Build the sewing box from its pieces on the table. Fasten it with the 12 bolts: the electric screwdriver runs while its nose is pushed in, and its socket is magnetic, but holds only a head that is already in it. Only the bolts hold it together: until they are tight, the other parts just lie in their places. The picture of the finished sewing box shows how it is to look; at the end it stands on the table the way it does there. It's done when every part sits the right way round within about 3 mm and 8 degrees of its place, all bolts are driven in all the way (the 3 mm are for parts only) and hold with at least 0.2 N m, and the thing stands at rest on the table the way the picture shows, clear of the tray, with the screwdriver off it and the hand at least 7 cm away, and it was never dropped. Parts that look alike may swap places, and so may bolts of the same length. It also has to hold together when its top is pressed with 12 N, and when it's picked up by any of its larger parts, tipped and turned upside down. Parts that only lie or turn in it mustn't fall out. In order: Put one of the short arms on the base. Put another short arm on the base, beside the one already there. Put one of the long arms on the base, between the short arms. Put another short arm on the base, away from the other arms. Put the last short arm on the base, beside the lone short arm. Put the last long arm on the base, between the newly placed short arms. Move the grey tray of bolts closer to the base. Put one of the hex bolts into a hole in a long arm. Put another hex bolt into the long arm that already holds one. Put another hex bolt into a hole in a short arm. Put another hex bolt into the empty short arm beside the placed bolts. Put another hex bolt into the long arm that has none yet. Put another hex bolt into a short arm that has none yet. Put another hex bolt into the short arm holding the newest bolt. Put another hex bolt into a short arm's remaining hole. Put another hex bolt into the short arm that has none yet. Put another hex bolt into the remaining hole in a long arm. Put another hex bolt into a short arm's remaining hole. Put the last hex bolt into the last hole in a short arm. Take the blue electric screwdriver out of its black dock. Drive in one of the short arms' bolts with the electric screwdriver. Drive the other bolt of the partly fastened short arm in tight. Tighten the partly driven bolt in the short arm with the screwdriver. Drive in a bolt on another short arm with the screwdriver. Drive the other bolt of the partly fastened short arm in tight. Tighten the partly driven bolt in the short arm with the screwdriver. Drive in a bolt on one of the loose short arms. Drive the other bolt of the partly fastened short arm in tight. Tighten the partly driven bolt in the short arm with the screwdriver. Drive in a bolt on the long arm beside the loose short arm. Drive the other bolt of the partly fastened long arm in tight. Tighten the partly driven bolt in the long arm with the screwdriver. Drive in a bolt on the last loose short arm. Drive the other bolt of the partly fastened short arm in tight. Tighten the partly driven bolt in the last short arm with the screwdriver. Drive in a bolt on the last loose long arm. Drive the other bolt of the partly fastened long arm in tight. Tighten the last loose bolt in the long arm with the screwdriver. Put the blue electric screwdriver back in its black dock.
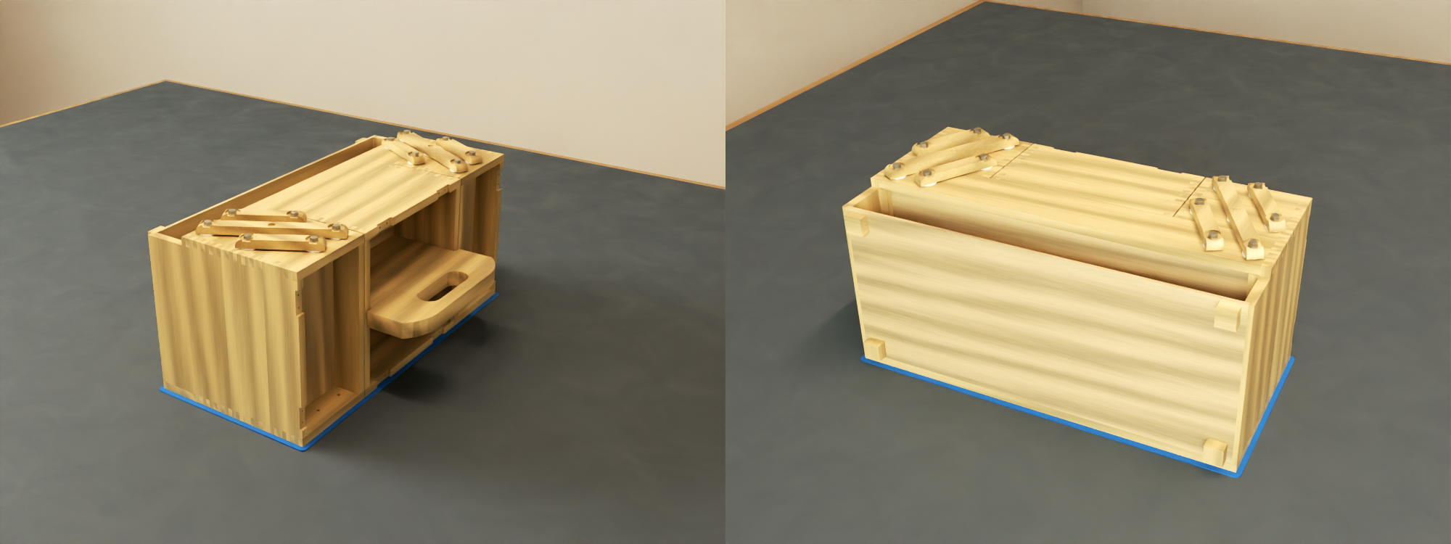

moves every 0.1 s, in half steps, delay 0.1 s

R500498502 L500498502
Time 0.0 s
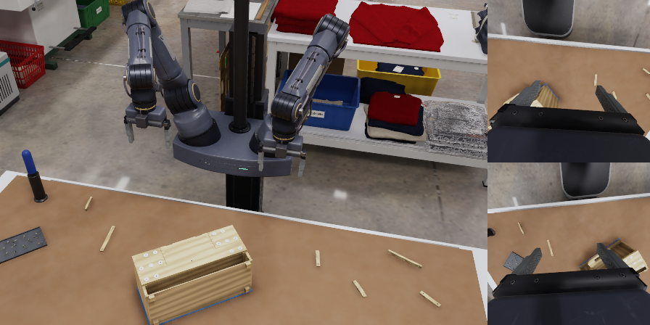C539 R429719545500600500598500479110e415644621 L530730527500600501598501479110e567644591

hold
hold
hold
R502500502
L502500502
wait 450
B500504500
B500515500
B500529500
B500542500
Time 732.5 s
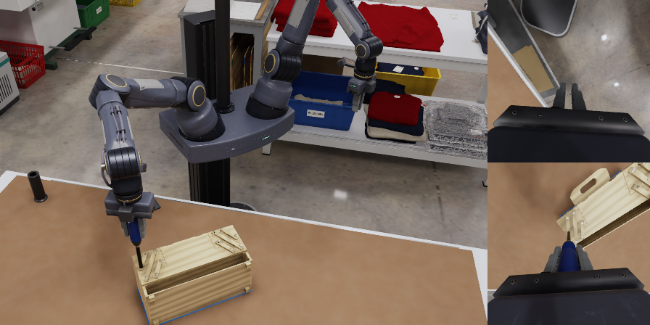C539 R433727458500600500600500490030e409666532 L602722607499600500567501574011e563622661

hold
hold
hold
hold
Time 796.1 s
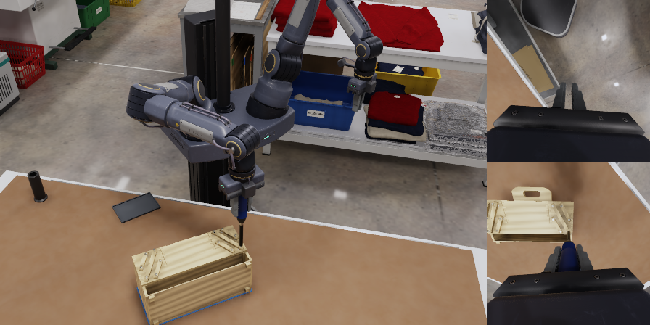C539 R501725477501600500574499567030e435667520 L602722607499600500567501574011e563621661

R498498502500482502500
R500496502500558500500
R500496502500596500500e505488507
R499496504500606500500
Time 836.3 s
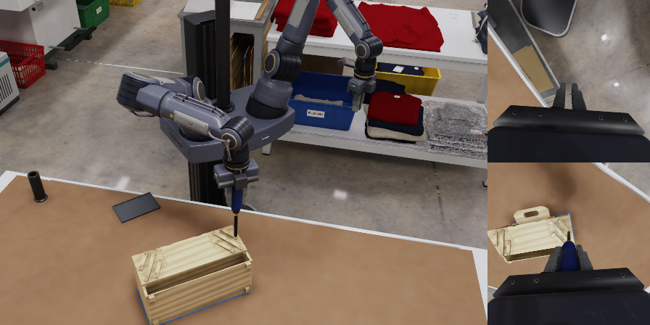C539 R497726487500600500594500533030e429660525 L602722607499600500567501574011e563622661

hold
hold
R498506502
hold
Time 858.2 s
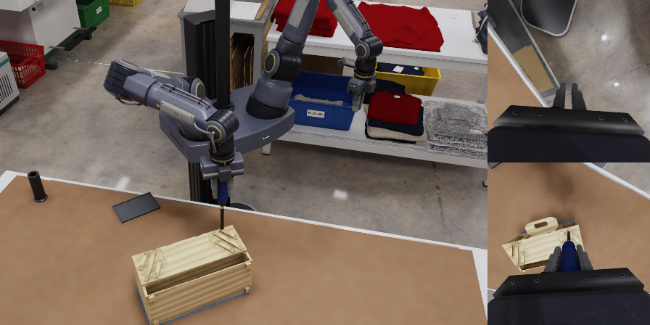C539 R487725493499600500600501505030e421653533 L602722607499600500567501574011e563621661

R499500504500594498500
R500502502500528500500
R502502502500450500500e494516491
R502502502500404500500
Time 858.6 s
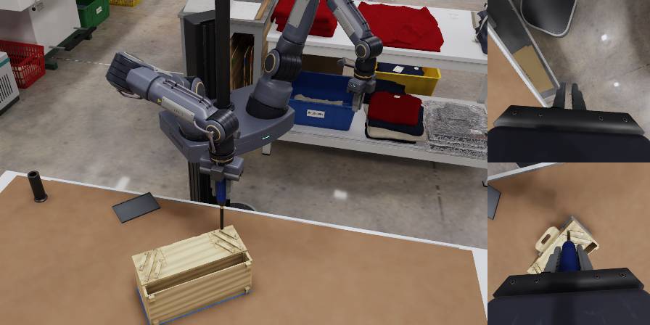C539 R487725494499600500597501476030e422651534 L602722607499600500567501574011e563622661

R500502502502398498500
R500502502502430498500e490522488
hold
R501502504500494498500
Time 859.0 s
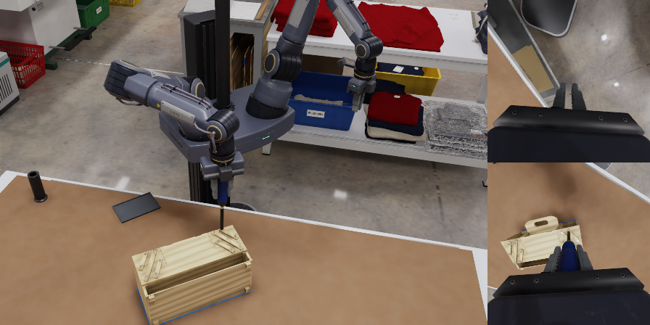C539 R487725493498600500595502531030e420655532 L602722607499600500567501574011e563621661

hold
R502500502
R502498502
R502494502
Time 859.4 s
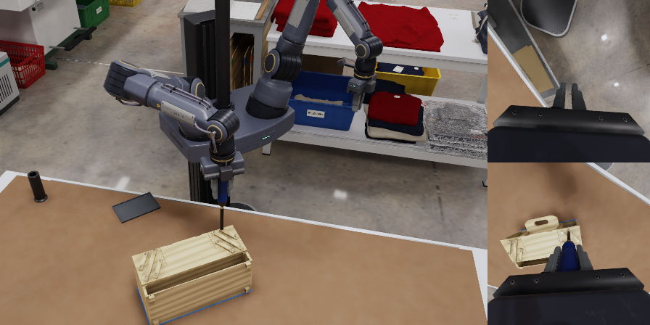C539 R487725493498600500595502532030e420655532 L602722607499600500567501574011e563621661

R502486502
R501478496
R501478494
R501484492
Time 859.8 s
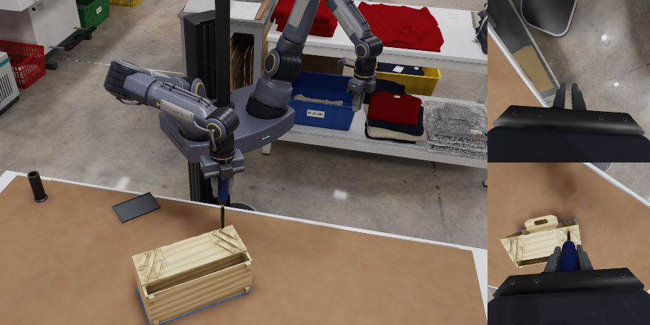C539 R487722493499600500595501532030e421655532 L602722607499600500567501574011e563621661

hold
R498496498
hold
hold
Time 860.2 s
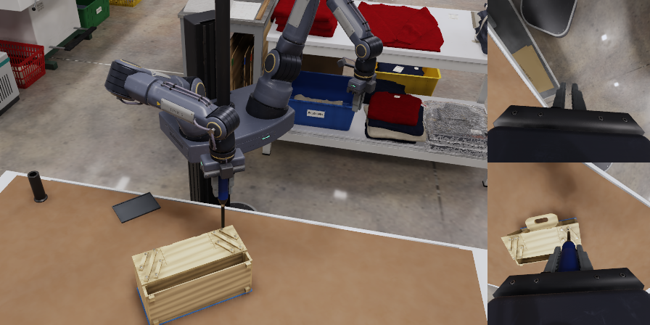C539 R487721492499600500595501532030e421655532 L602722607499600500567501574011e563621661

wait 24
R503498505500500502500
R506498509497500506500
R512498514494500513500
R518498522490500521500
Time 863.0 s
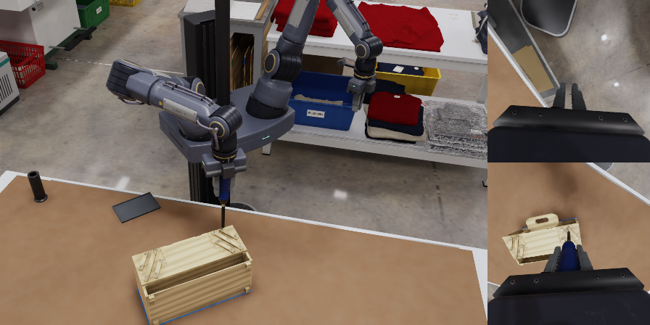C539 R489721493495600498594506532030e424654531 L602722607499600500567501574011e563621661

R520502522490500523500
R519506520491500519500
R510510512494500511500e523508488
R503510507
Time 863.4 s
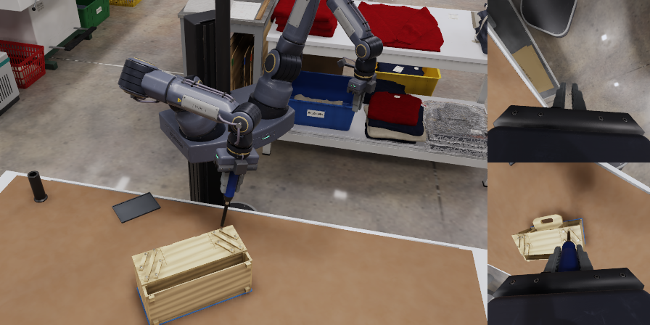C539 R493723496481598491593521531030e432653529 L603722607499600500567501574011e563622661

R500508502
R500504502500500500500
hold
hold
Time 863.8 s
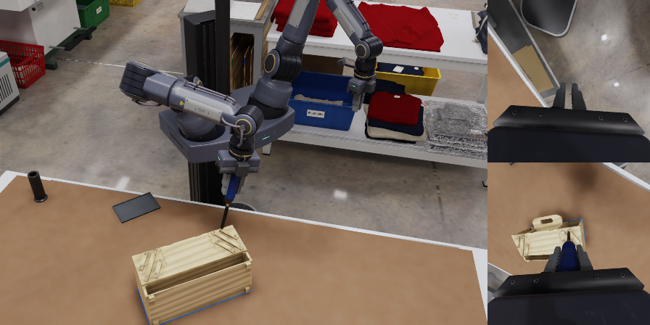C539 R493725497481598492593521531030e432654528 L602722607499600500567501574011e563622661

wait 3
R498498502
R498500500
R498500500
R498500500
R498500502
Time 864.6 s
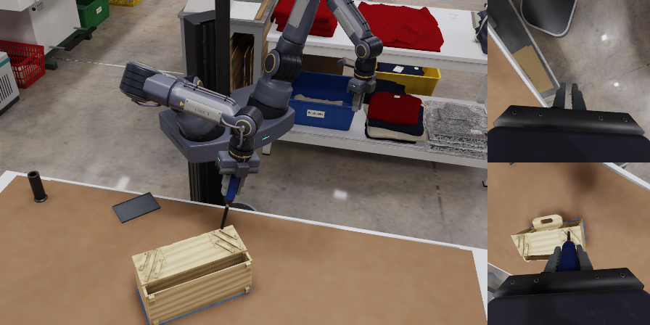C539 R493725496481598492593521531030e432654528 L602722607499600500567501574011e563622661

R498500502500500498500
R496498501503500496500
R492494499503500492500
R489494496504500489500
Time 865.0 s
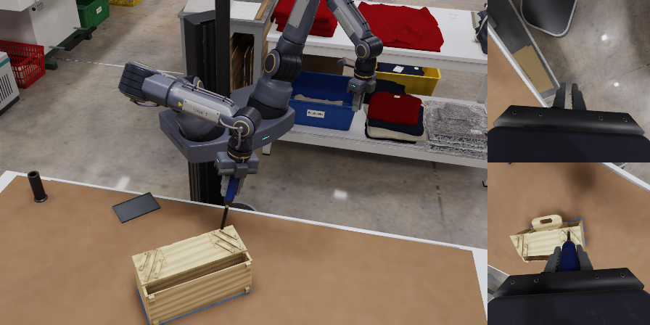C539 R492725496484598493593518532030e430654529 L602722607499600500567501574011e563622661

R487494496506500487500
R485494495507500485500
R485496495506500487500
R485496495504500487500
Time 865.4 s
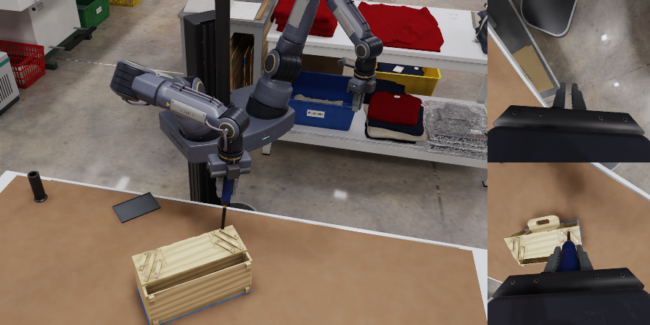C539 R489725494493600497594508532030e425654530 L602722607499600500567501574011e563622661

R489496496504500491500
R492498497503484492500
R496498499503444496500e487522492
R497498504500412500500
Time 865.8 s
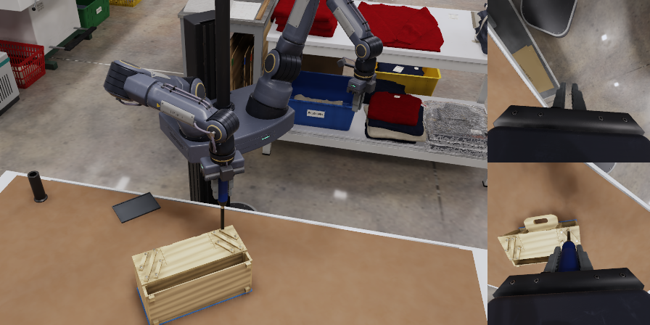C539 R487724493500600500587500549030e419657531 L602722607499600500567501574011e563622661

R497498504500398500500e490528486
R499498504500428500500
R500498502500506500500
R500500502500574500500e507484507
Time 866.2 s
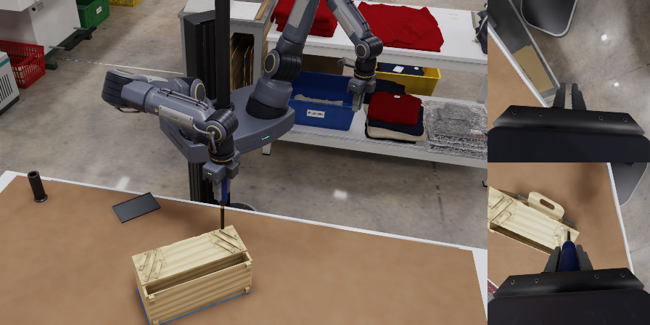C539 R487724493499600500561500579030e418659530 L602722607499600500567501574011e563622661

R500500502500600500500
R500498502498606500500e510476512
R500498502500604500500
R500498502500606498500
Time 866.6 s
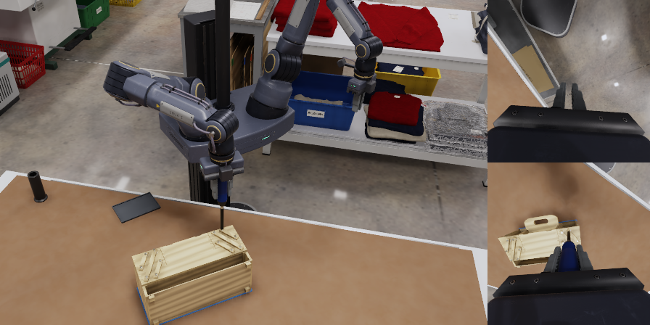C539 R487725493499600500599501517030e420654532 L602722607499600500567501574011e563622661

R500500502500606500500e510476512
R499500504500574500500
R501500504500494498500
R500500502500426498500e490522490
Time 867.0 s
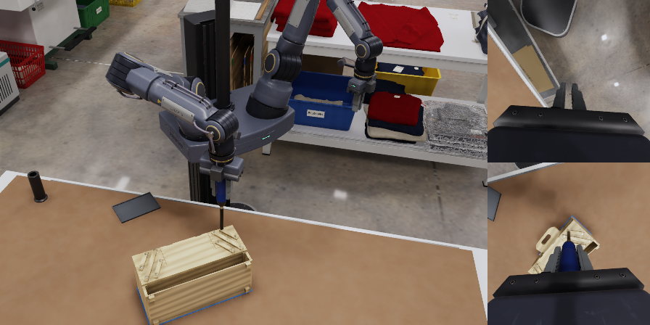C539 R487725493499600500597501474030e422651534 L602722607499600500567501574011e563621661

R500500502500398498500
R502500502502412498500
R501500504500452498500e494516489
R501500504500484500500
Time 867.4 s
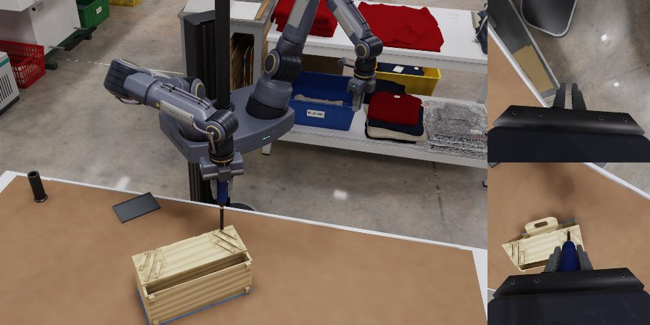C539 R487725493499600500595501530030e420655533 L602722607499600500567501574011e563622661

hold
hold
R498498500500500500500
R496500499
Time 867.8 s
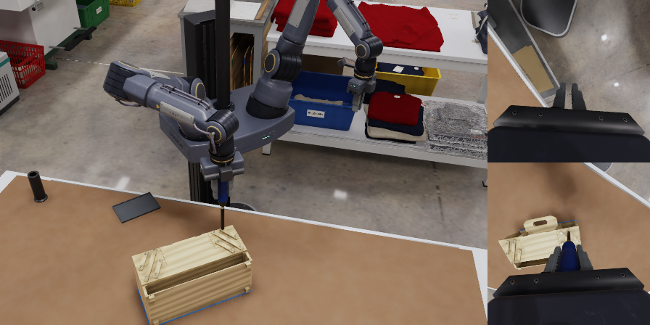C539 R487725494500600501595500533030e420656532 L602722607499600500567501574011e563621661

R496500499
R496500499
hold
R496500499
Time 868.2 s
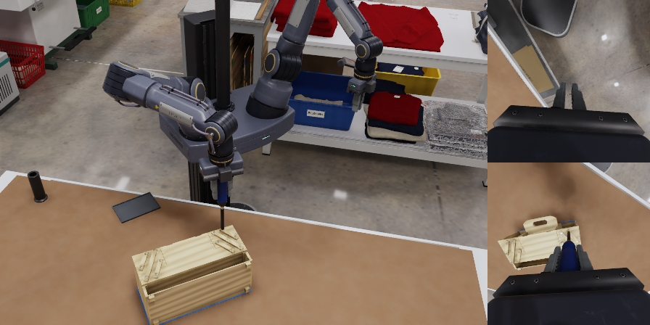C539 R487725493500600501595500533030e419656532 L602722607499600500567501574011e563621661

hold
hold
R498500500
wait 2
R499500504
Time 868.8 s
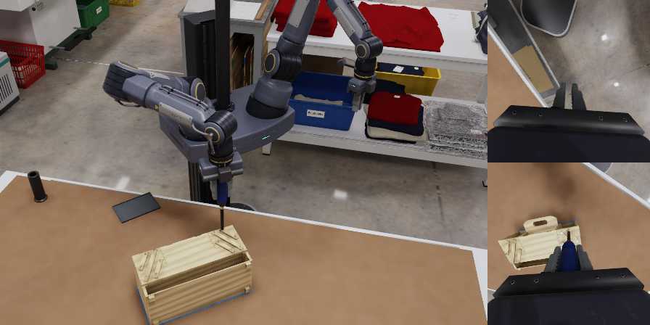C539 R487725493500600501595500533030e419656531 L602722607499600500567501574011e563621661

hold
hold
hold
hold
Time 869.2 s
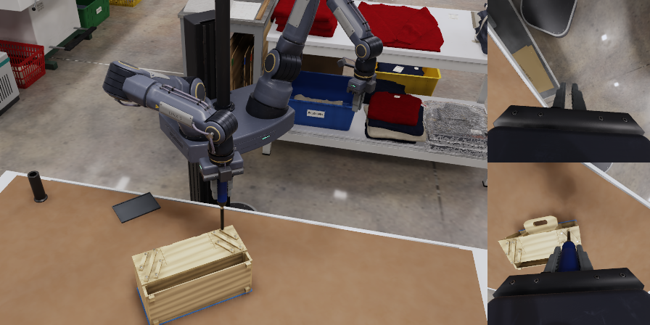C539 R487725493500600501595500533030e419656532 L602722607499600500567501574011e563621661

R500500500
hold
hold
R500500502
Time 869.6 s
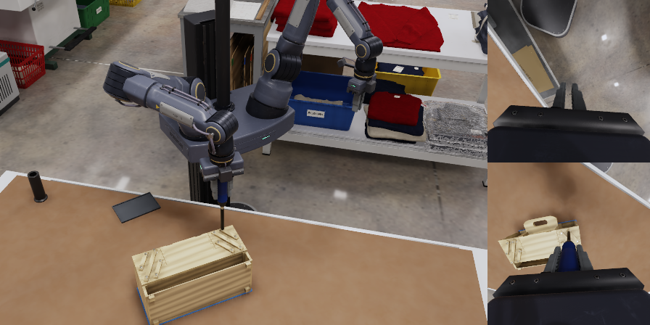C539 R487725493500600501595500533030e420656531 L602722607499600500567501574011e563621661

hold
R499498504
hold
R497498506
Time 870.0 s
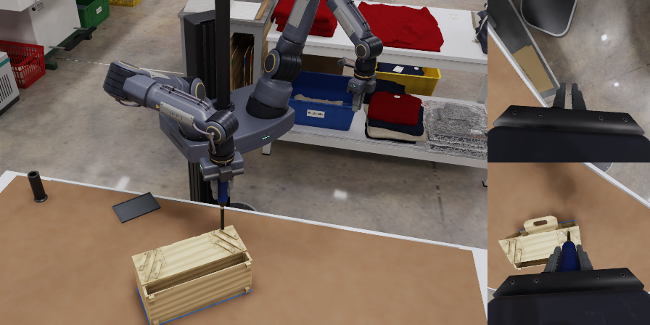C539 R487725494499600500595500532030e420656532 L602722607499600500567501574011e563621661

R497498504
R496498501
R496498499
R498498498
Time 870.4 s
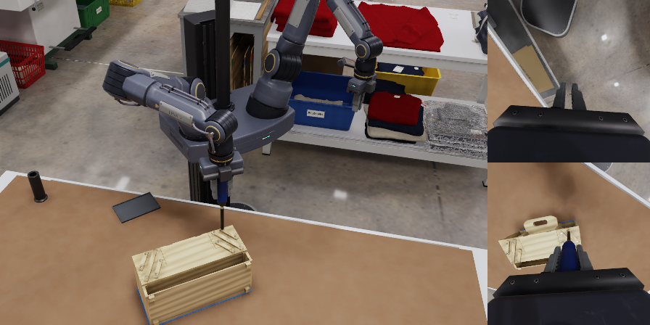C539 R487725494500600501595500533030e419656532 L602722607499600500567501574011e563621661

hold
R502498498
R502498500
R502498502
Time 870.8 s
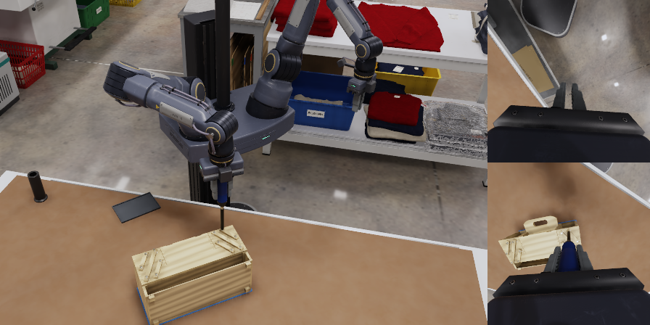C539 R487725493499600501595500533030e420656531 L602722607499600500567501574011e563621661

R501498504
R501498506
R501498506
hold
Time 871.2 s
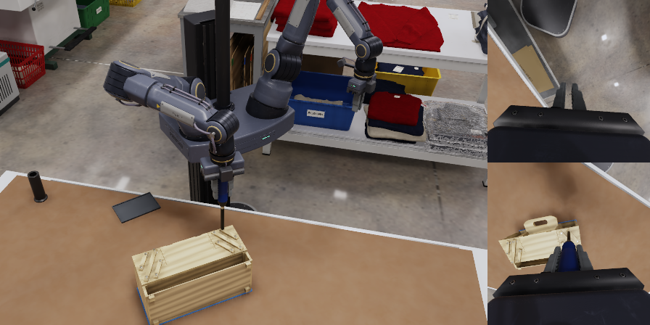C539 R487725494499600500595501532030e420655532 L602722607499600500567501574011e563621661

hold
hold
R499498504
hold
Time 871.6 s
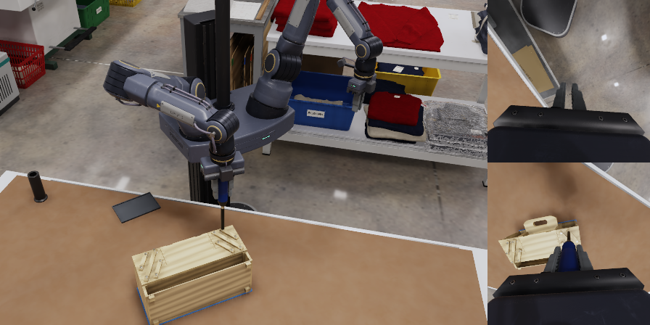C539 R487725494499600500595501533030e420655532 L602722607499600500567501574011e563621661

R499500504
hold
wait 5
R498500502
R496500499
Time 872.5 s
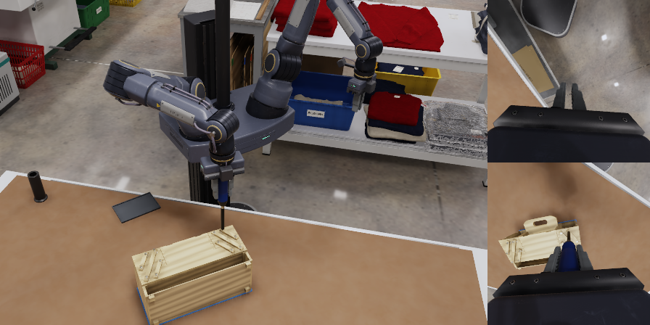C539 R487725494499600500595501533030e420655532 L602722607499600500567501574011e563621661

hold
R498500500
R500500502
hold
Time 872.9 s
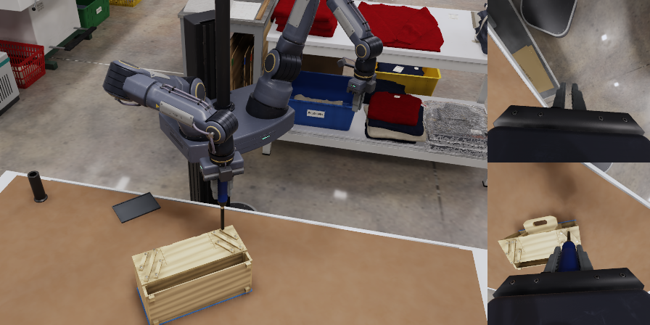C539 R487725494500600501595500533030e420655532 L602722607499600500567501574011e563621661

hold
R497500504
hold
R496500501
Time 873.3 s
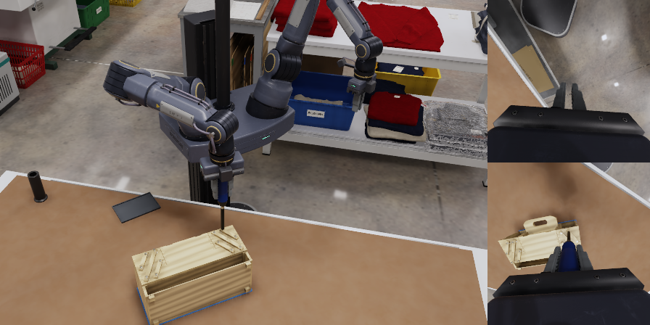C539 R487725494500600500595500533030e420655532 L602722607499600500567501574011e563621661

hold
R498500500
R500500498
hold
